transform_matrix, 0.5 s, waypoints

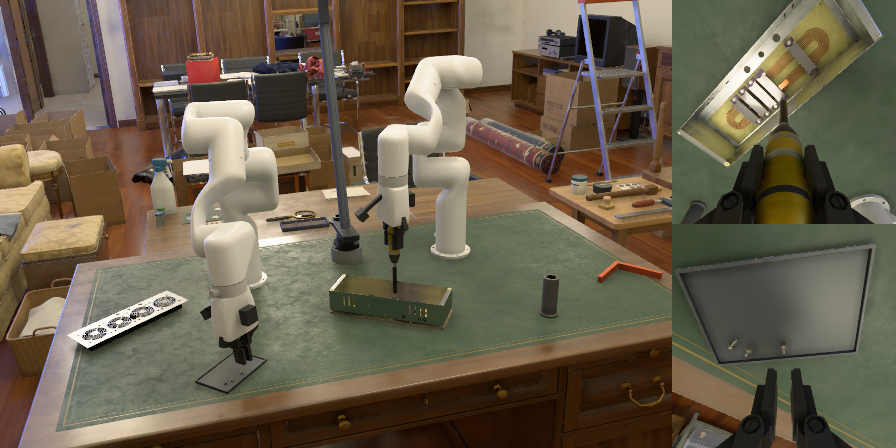R 565 -389 66, 8 7 -99, -63 78 0, 11. L 351 45 202, 0 -1 -100, -98 -20 0, 32. Camera 1867 -446 856, -91 20 -36, 24 97 -5
right matrix: -0.771 -0.631 0.084 0.565 -0.628 0.776 0.066 -0.389 -0.107 -0.002 -0.994 0.066; gripper: 0.011
left matrix: 0.197 -0.980 0.000 0.351 -0.980 -0.197 -0.007 0.045 0.007 0.001 -1.000 0.202; gripper: 0.032

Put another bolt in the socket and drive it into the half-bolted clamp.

right matrix: -0.731 -0.645 0.223 0.562 -0.617 0.765 0.187 -0.392 -0.291 -0.001 -0.957 0.039
left matrix: 0.197 -0.980 0.001 0.351 -0.980 -0.197 -0.007 0.044 0.007 0.001 -1.000 0.193; gripper: 0.000
